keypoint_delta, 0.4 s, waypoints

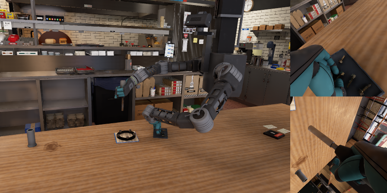R -187 328 1235, -97 25 -6, 15 35 -92, 0, tips 36 64 103, 20 36 71, 5 37 70, -9 34 66. L 118 624 1317, 21 98 -3, -22 2 -98, 5, tips 18 -32 106, 18 -61 108, 6 -43 74, -10 -41 66. Base. Camera 623, 1 27 96, 100 -3 0

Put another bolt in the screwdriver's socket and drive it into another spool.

R500499500t498510494i501509483m502505480r500508480 L500500500501500505499500495t501493497i501506498m500500497r500500498 B500500500
